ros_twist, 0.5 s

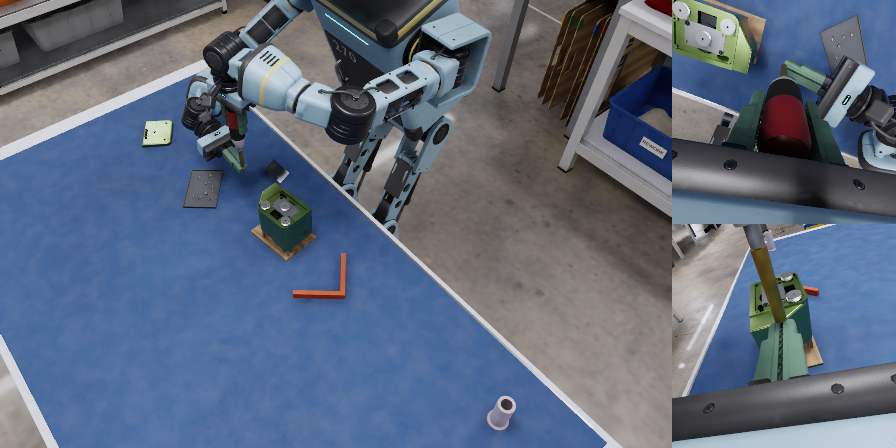R 503 -1 171, -4 97 -23, 100 4 0, 2. L 503 11 326, 0 0 -100, 21 -98 0, 37. Base. Camera 1018 1024 1329, -40 -48 -78, -78 63 1

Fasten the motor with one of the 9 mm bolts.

right_twist: {linear: {x: 0.000, y: 0.000, z: -0.001}, angular: {x: -0.01, y: 0.01, z: 0.00}}
right_gripper: {position: 0.014}
left_twist: {linear: {x: 0.000, y: 0.000, z: 0.000}, angular: {x: 0.00, y: 0.00, z: 0.00}}
left_gripper: {position: 0.027}
cmd_vel: {linear: {x: 0.000, y: 0.000}, angular: {z: 0.000}}
